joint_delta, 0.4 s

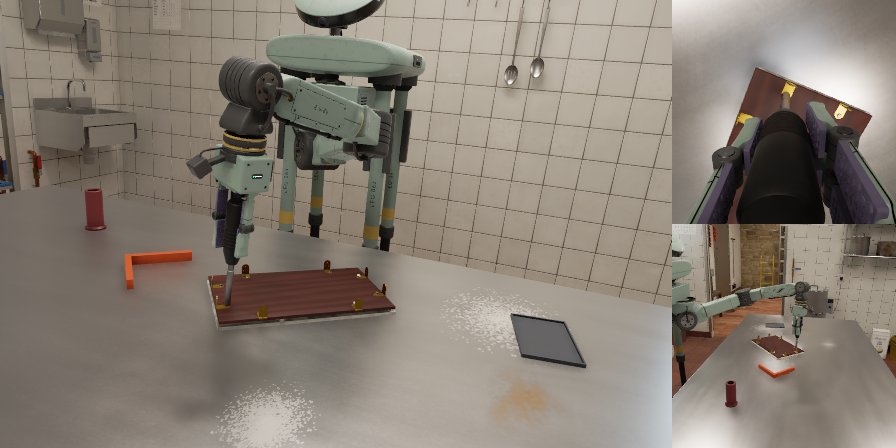R joints -43 104 82 61 75 103 8, 837 105 138, -3 -11 -99, -48 -87 11, 34. Torso joints 544. Base. Camera 1494 492 403, -91 -30 -29, -34 94 8

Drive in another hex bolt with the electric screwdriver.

R488522513588530478437467
